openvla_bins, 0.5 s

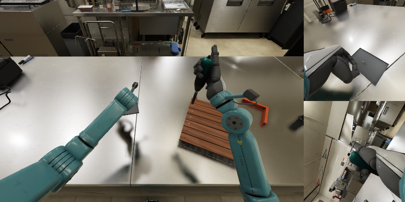R 121 -127 405, -85 -53 -6, 38 -68 63, 0, tips 67 96 78, 20 29 80, 5 25 66. L -144 45 681, 24 34 91, 96 2 -27, 0, tips 18 -41 105, 19 -53 107, 6 -45 63. Base. Head 0 48. Camera 591, 0 -67 -74

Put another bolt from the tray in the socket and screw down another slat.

61 107 105 128 95 92 0 128 128 128 128 128 128 128 128 128 153 122 109 174 180 130 1 128 128 128 128 128 128 128 128 128 128 128 128 128 128
